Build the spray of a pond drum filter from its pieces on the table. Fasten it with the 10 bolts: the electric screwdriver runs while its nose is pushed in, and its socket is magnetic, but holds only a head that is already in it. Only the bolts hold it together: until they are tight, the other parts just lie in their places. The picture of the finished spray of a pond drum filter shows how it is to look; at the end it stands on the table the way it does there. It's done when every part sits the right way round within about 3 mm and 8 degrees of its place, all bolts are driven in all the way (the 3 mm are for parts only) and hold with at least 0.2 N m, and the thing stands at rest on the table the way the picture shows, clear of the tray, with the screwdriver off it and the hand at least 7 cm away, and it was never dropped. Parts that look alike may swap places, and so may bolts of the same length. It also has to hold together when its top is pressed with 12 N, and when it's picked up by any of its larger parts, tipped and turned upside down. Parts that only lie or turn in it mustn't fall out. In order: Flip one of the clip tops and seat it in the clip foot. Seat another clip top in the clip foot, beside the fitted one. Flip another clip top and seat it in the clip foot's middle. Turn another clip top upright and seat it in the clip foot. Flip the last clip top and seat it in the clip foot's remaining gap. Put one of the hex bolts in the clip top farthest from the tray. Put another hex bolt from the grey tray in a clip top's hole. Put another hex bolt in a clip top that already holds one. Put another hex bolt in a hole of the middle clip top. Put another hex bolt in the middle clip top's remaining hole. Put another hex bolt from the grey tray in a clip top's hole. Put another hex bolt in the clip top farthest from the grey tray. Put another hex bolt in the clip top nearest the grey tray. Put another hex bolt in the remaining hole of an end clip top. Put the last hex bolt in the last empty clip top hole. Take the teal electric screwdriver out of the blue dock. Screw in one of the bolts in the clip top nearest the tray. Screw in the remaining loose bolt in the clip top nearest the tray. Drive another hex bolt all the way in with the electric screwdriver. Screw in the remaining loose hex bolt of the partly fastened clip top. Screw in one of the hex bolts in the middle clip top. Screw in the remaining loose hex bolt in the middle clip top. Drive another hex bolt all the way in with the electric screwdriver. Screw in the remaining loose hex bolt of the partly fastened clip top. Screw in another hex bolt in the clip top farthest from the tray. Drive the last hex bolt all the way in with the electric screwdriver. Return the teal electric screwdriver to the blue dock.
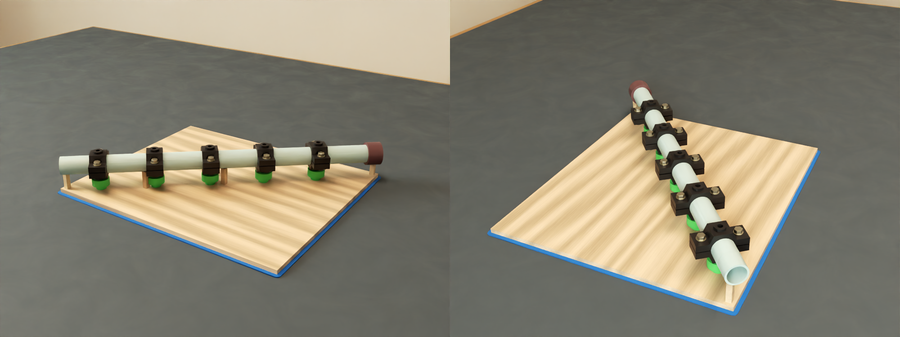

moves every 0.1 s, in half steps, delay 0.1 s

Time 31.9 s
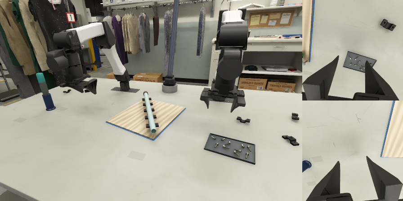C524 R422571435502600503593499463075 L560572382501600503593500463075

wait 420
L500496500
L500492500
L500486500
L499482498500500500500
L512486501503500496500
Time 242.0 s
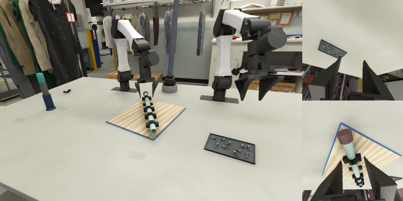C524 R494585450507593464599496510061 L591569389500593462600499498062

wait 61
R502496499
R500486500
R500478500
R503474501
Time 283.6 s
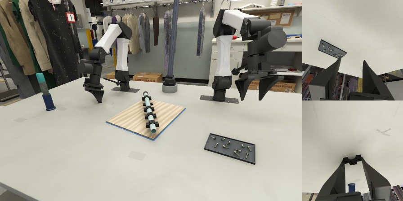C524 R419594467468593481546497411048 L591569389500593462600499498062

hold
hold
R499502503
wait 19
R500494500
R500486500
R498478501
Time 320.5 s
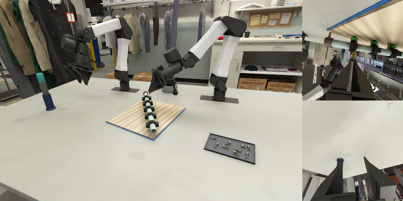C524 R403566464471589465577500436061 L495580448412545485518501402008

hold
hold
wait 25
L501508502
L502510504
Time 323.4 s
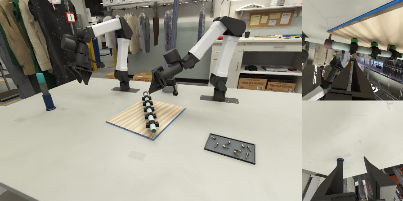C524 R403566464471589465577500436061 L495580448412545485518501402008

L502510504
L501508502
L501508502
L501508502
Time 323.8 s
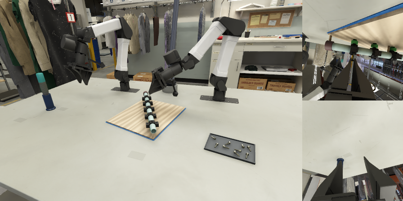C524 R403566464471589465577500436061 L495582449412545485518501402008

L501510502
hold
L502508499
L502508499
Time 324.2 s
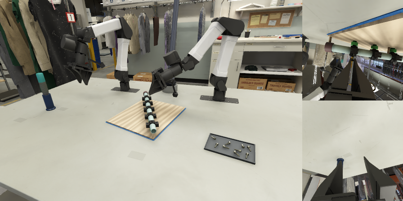C524 R403566464471589465577500436061 L495583449412545484518501402008

L502510504
L502510504
hold
hold
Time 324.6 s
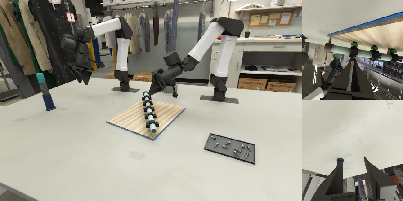C524 R403566464471589465577500436061 L495583449412545484518501402008

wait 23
L502508499
L501510497
L502510499
L502508499502500499514
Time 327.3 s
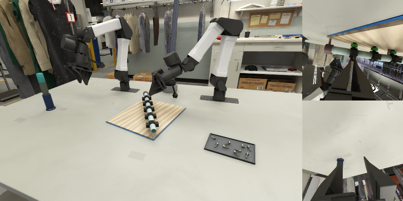C524 R403566464471589465577500436061 L495584448412545484518501402008

L501506497502500499504
hold
hold
L500502500500500500500
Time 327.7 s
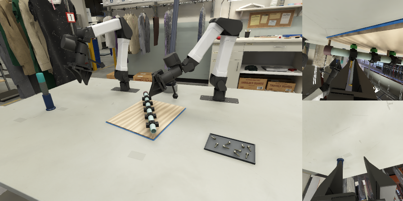C524 R403566464471589465577500436061 L495585448412546485518501402012

hold
hold
hold
hold
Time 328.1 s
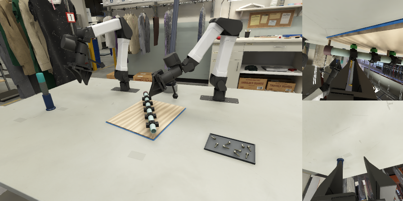C524 R403566464471589465577500436061 L495585448412546485518501402012

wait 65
L500502500
hold
hold
hold
hold
hold
hold
hold
hold
hold
hold
hold
hold
hold
hold
hold
hold
hold
hold
hold
hold
hold
hold
hold
hold
hold
hold
hold
L500494500
L500484500
L497478499
L495472498
L494470487498498501500
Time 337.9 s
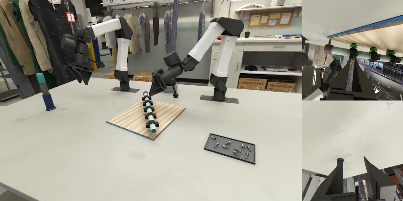C524 R403566464471589465577500436061 L495584448413547485518501402012

L495470476497496499500
L494478450496492491500
L495486423495486485500
L499486399496482482500
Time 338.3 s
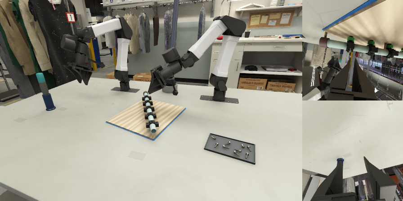C524 R403566464471589465577500436061 L494579443415549481521499402012

L506490387497480479500
L517492381498478477500
L526492382500478476500
L534490385502480477500
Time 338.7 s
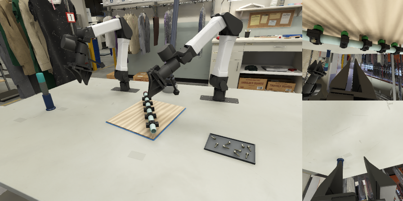C524 R403566464471589465577500436061 L495577422425559469534493406012

L541490386504480476504
L551494388507480477500
L558502393509482476500
L569512397512482474500
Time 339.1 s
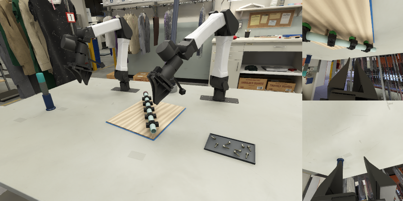C524 R403566464471589465577500436061 L504575399441571461545488412016

L575522405517482474500
L583528413521480475500
L588532419524482476503
L593532425525482477500
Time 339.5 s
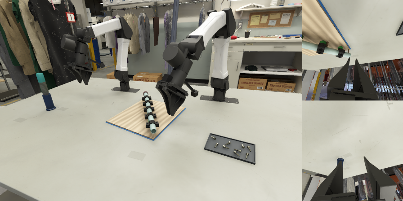C524 R403566464471589465577500436061 L518579380460583462555489417016

L597532434526482479494
L596530446525484484500
L590528456524486486500
L578524468522488490500
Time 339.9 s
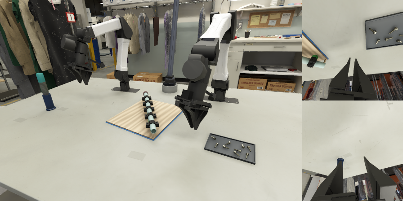C524 R403566464471589465577500436061 L537584367477593473563494423013

L565520474518490492500
L550518483514492496500
L536518487510494498500
L522518494508496498500
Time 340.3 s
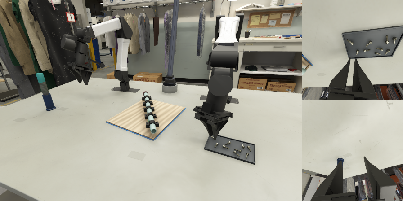C524 R403566464471589465577500436061 L549588362484597483568499427013

L512518497504498498500
L504516498
L500512500
hold
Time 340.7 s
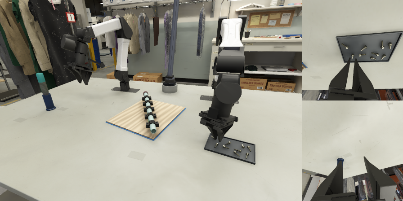C524 R403566464471589465577500436061 L553591361485598486570500429013

hold
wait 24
L501510502502500499500
L497516504502498499500
L497520504501496497500
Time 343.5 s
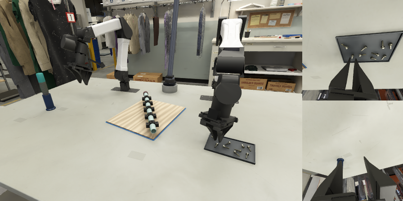C524 R403566464471589465577500436061 L553591361485598485570500429013

L497522504
L496522502502498499500
L498518501
L498516501
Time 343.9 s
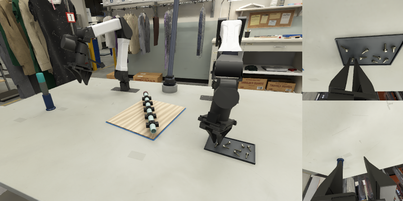C524 R403566464471589465577500436061 L552595361486598486572500430013

hold
hold
L499508503502500499487
hold
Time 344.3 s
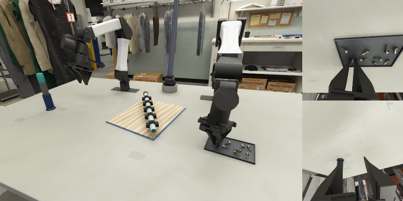C524 R403566464471589465577500436061 L552596361486598485572500430013

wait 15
L499506503
L500496500500500500500
L502486499
L497478499
L497476499498498501500
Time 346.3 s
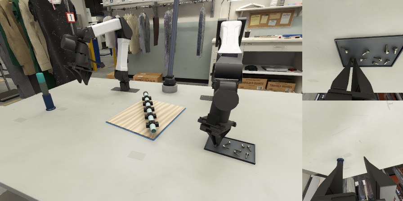C524 R403566464471589465577500436061 L553595361486598486572500431008

L500486500499488498500
L497494508503474496500
L499496512505454496500
L496496515506438495500
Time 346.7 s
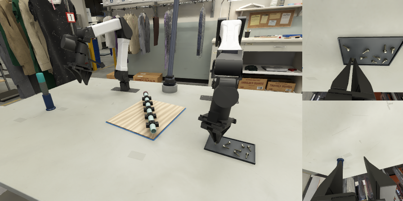C524 R403566464471589465577500436061 L552593362488598486575500434008

L494498516506424495500
L493500514506414493500
L492502511502408490500
L491502504499406489500
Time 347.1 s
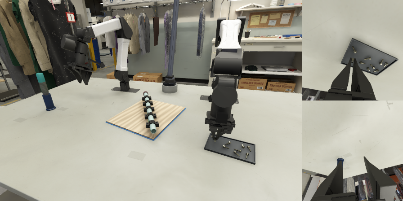C524 R403566464471589465577500436061 L552592365499599487598499481008

L492502497496406491500
L494502492491406491500
L495502489489416490500
L497502488489428490500
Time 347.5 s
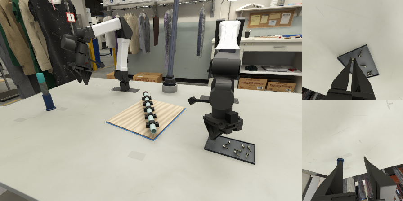C524 R403566464471589465577500436061 L550592365514598488589493546008

L499502487488440493500
L501502488490452493500
L502502490493464494500
L504504494494474496500
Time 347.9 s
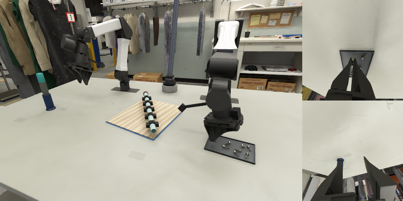C524 R403566464471589465577500436061 L550592363523597489564494577008

L503510496
L501516502500496500500
L499516503
L497516504
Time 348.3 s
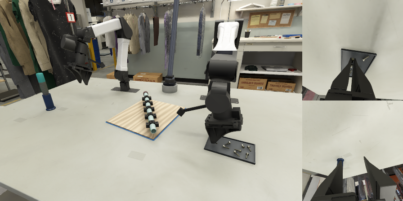C524 R403566464471589465577500436061 L551594362526596489551496586008

L496514502
L500514500502498499515
L501512502502498499505
L501508502500500500500
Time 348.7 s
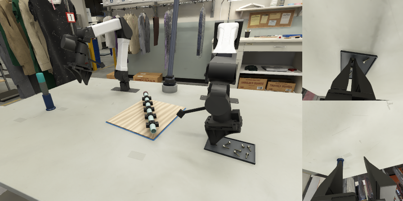C524 R403566464471589465577500436061 L550595362526596489551496586015

hold
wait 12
L499506498
L499496498
L497486499
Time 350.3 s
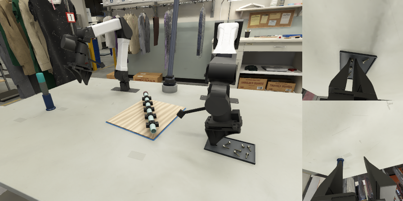C524 R403566464471589465577500436061 L551595362526596489551495586013

L497480499
L497476499498502501500
L498476501500512500500
L498476505504526498500
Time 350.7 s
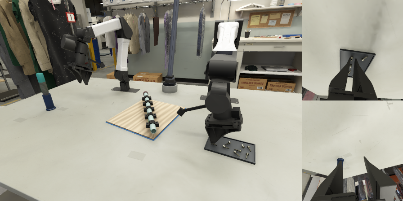C524 R403566464471589465577500436061 L551593363527596490552494585013

L500478513506544495500
L500478520508558494500
L502476523512572492500
L504474522514584491500
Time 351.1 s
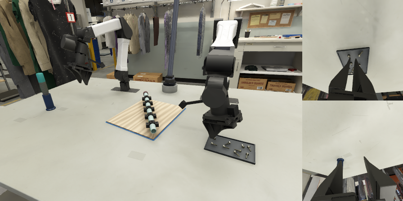C524 R403566464471589465577500436061 L551589366526596487576488564013

L507474519515590489500
L509474515516590486500
L512474512516590486500
L512472507516590486500
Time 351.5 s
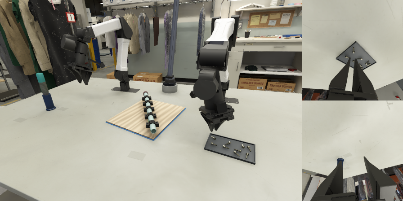C524 R403566464471589465577500436061 L552585369524595482597477507013

L512476501515590484500
L510484498517590483500
L507498497522588481500
L506508495526586479500
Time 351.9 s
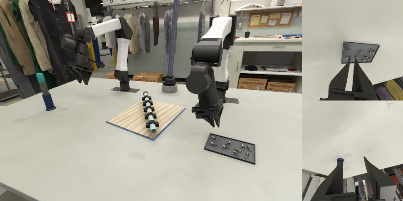C524 R403566464471589465577500436061 L554582369522595479579470447013

L503516492526586479500
L499520489526586479500
L497524488527586478500
L491524486529586477500
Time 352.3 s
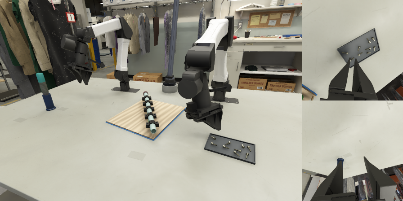C524 R403566464471589465577500436061 L555584367524595482530475408013

L489524485526580481500
L485524487525572484500
L485522492522560485500
L486520493518550487500
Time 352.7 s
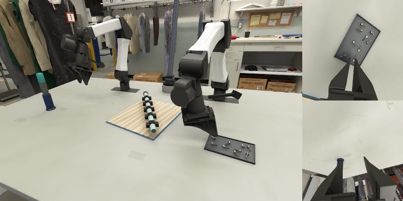C524 R403566464471589465577500436061 L552588364527595485477492403013

L489516494514540491500
L492514497510530493500
L494512501509520496500
L496508500507514497500
